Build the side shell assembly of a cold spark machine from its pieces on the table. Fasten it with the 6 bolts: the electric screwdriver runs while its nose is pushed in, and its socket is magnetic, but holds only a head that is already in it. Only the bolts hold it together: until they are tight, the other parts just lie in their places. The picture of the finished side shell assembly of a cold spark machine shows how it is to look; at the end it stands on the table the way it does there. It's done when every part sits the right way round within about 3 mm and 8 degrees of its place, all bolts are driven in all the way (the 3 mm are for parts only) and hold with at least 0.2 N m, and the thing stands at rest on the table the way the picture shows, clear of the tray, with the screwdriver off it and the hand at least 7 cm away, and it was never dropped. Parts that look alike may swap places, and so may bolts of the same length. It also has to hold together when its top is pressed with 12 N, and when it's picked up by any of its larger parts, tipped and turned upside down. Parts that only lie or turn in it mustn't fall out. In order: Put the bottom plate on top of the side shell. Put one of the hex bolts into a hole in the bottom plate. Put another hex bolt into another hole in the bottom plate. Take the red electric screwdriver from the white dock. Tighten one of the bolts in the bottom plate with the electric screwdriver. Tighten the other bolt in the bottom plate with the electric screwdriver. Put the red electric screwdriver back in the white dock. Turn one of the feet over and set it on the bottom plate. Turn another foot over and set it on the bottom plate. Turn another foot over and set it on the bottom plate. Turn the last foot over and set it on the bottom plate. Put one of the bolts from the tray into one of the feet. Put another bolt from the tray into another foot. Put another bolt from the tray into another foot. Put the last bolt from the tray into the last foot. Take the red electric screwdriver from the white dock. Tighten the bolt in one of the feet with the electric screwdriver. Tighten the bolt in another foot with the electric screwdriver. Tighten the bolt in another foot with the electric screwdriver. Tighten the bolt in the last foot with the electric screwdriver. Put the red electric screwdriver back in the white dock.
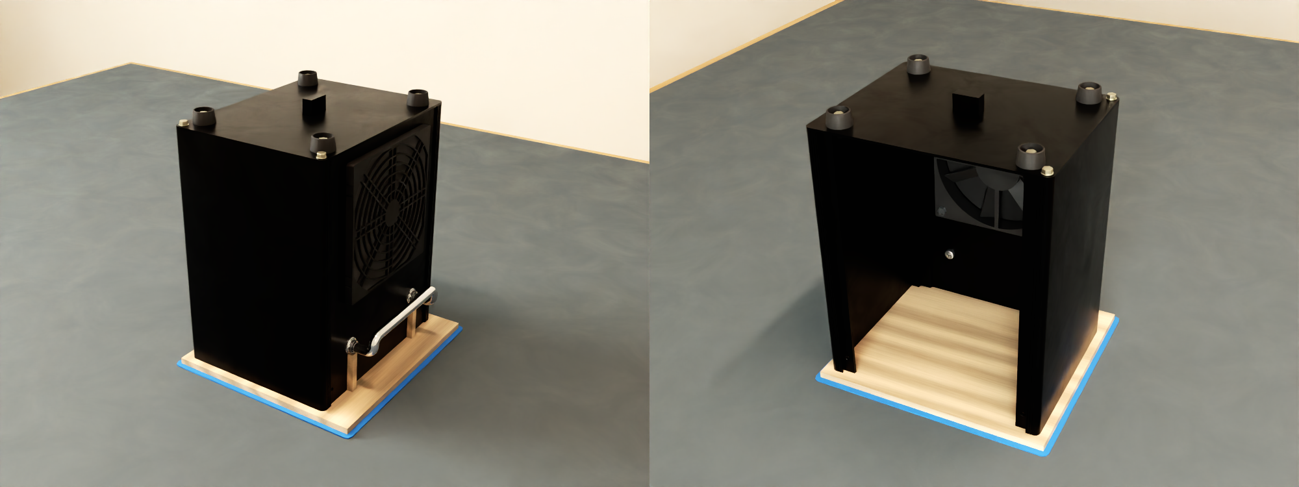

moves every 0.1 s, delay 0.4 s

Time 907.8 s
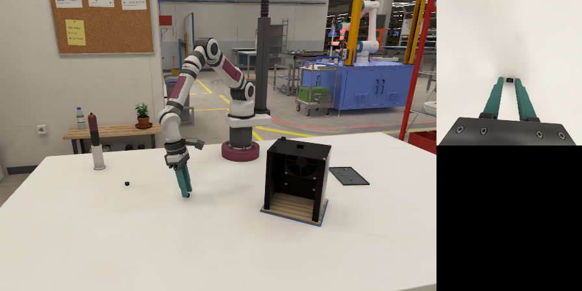C520 R473620469509599496469499405025

R501501500506501521500
R500501499505501518500
R500501499504501513500
R500500500502501508500
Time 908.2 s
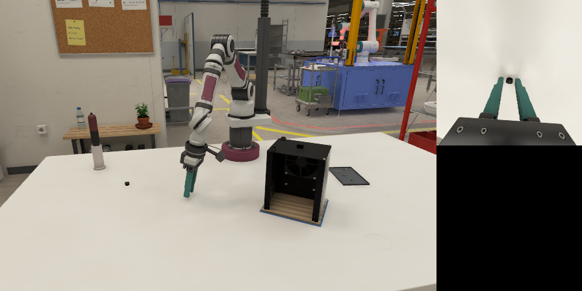C520 R474620469473596508468499405025

R500500500501500504500
hold
R500500500
hold
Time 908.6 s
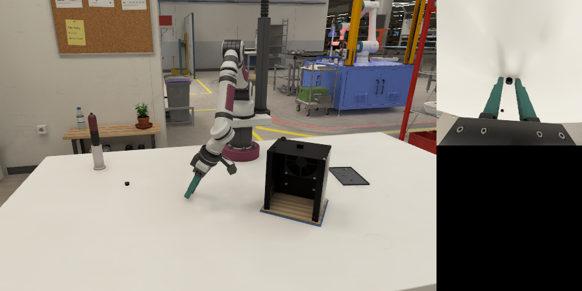C520 R474621468454588513468497405025

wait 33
R500501500
R500503500500499500500
R500504500
R501504500
hold
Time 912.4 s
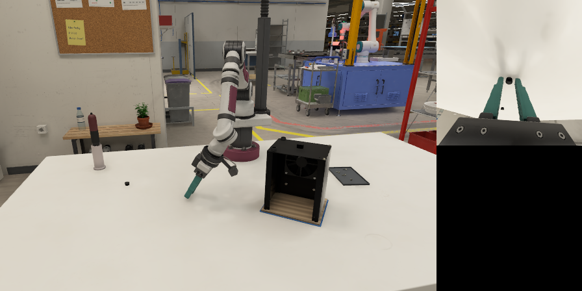C520 R474621469453587514468498405025

R500501499
hold
hold
hold
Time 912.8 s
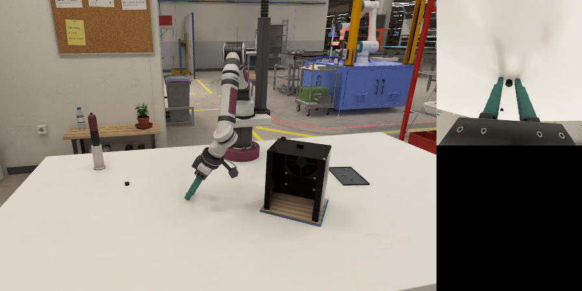C520 R474622469453587513469498405025

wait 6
R500500501500500500475
hold
hold
hold
hold
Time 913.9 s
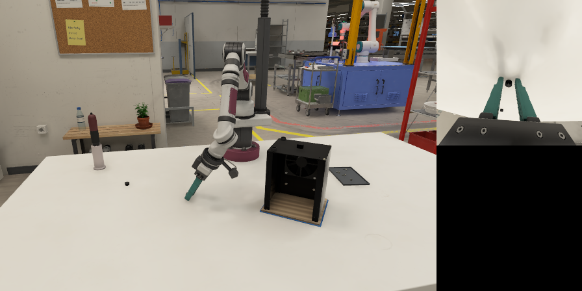C520 R474622469453587513469498405023

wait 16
R499497500
R499492499
R504483498499500498500
R512475496498501496500
R521468493496502492500
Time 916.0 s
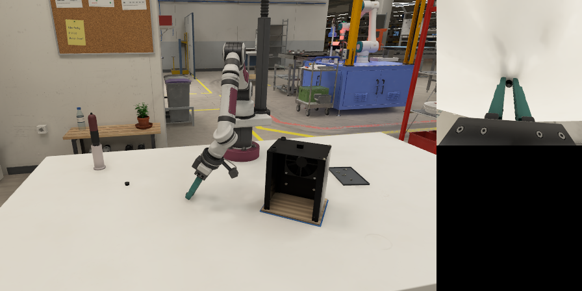C520 R474622469453587513469498405015

R527462491494503488500
R530460489492503484500
R532461488490504482500
R533462487489504480500
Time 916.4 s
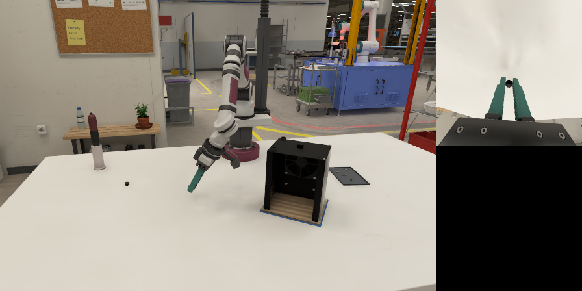C520 R479612467459591510467496406015

R533461487488504478500
R534459487487505477500
R537458487486506476500
R539460486486505475500
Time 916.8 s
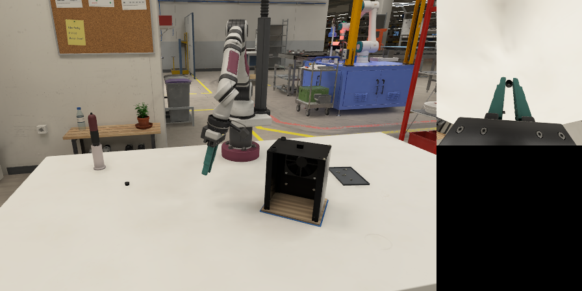C520 R493595462483598498461491408015

R541464484486505475500
R544469482486505475500
R548475481485505475500
R551480479485504475500
